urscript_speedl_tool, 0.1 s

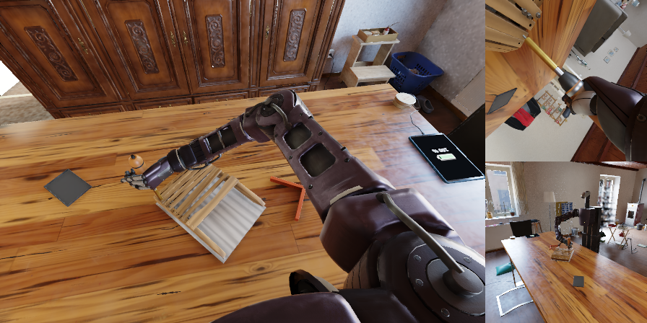R -302 493 330, -95 10 28, -26 19 -95, 0, tips 16 59 94, 18 64 105, 4 35 101, -10 50 101, -22 76 91. Base. Head -24 53. Camera 688, 0 80 60, 100 0 0

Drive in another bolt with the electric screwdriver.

speedl(in_tool([0.000, 0.000, 0.000, 0.00, 0.00, 0.00]), a=5)
rq_move(255)
set_thumb([0.000, 0.000, 0.000])
set_index([0.000, 0.000, 0.000])
set_middle([0.000, 0.000, 0.000])
set_ring([0.000, 0.000, 0.000])
set_little([0.000, 0.000, 0.000])
set_base([0.000, 0.000, 0.00])
set_head([0.00, 0.00])
